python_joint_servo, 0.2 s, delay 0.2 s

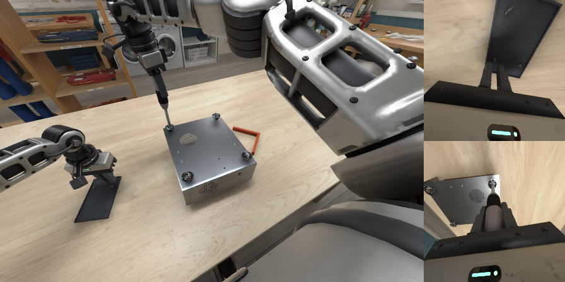R joints 110 3 -117 41 -64 93 -61, 586 -105 273, 1 -13 -99, 100 6 0, 31. L joints 72 30 -88 75 -104 76 -153, 522 151 32, 4 -4 -100, 34 94 -3, 12. Torso joints 384. Base. Head -27 45. Camera 113 -38 499, 63 -33 -71, -46 -89 0
right.servo_j([1.923, 0.055, -2.038, 0.719, -1.123, 1.628, -1.058])
right.gripper.move(0.031)
left.servo_j([1.258, 0.516, -1.531, 1.315, -1.808, 1.334, -2.672])
left.gripper.move(0.012)
torso.move(0.384)
base.move(0.000, 0.000, 0.000)
head.move(-0.479, 0.787)

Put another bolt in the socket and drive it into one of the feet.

right.servo_j([1.919, 0.061, -2.038, 0.736, -1.125, 1.617, -1.046])
right.gripper.move(0.001)
left.servo_j([1.248, 0.514, -1.533, 1.309, -1.814, 1.320, -2.670])
